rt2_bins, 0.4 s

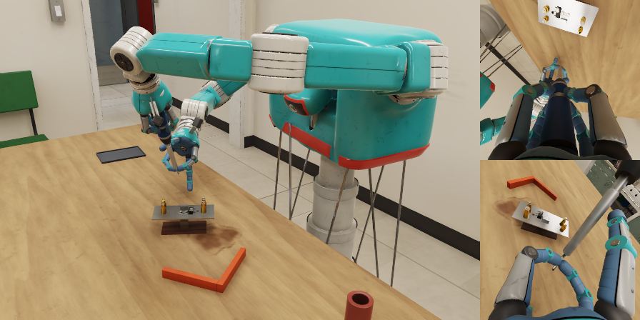R 429 -112 859, 49 71 -50, 74 -65 -20, 0, tips 0 -6 112, 86 0 116, 0 6 111, -87 0 116. L 479 -43 1009, -30 -42 -86, 71 50 -49, 22, tips 0 15 120, 18 0 121, 0 -20 122, -17 0 122. Base. Camera 712 886 1315, -39 -84 -38, -91 42 1

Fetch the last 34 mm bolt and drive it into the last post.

0 128 128 128 128 128 128 255 128 128 128 129 128 128 128 129 128 125 128 126 133 135 142 128 128 128 241 128 128 128 128 128 128 128 128 128 128 129 128 128 128 128
